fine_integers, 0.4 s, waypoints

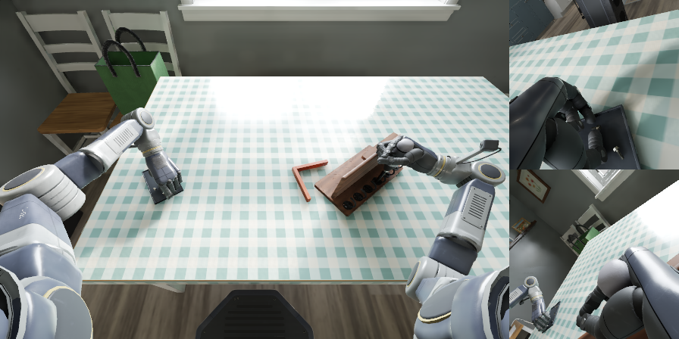R 481 -330 172, -15 99 -6, 99 15 2, 0, tips 16 21 124, 21 27 114, 7 42 75, -10 38 74, -22 37 73. L 454 287 0, -20 5 -98, 73 67 -12, 2, tips 17 -35 106, 18 -60 108, 7 -44 74, -10 -40 66, -21 -39 60. Base. Head 0 53. Camera 106 0 597, 60 0 -80, 0 -100 0
48072,-33026,17177,-11268,-13399,-10846,0,1561,2145,12394,2112,2685,11366,663,4152,7516,-961,3781,7406,-2170,3674,7285,45411,28742,-45,-11993,-26803,553,243,1733,-3464,10567,1807,-6025,10756,668,-4388,7383,-959,-4022,6589,-2135,-3917,5973,0,0,0,2,9252

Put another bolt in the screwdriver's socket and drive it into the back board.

48181,-33029,16674,-11251,-13343,-10835,0,2520,4853,11591,2401,1254,10046,684,4196,7157,-994,4006,6635,-2112,3930,5963,45397,28735,-103,-11958,-26773,572,768,1737,-2957,10869,1707,-6129,10853,665,-4388,7393,-961,-4030,6550,-2110,-3928,5936,6,4,0,-6,9250
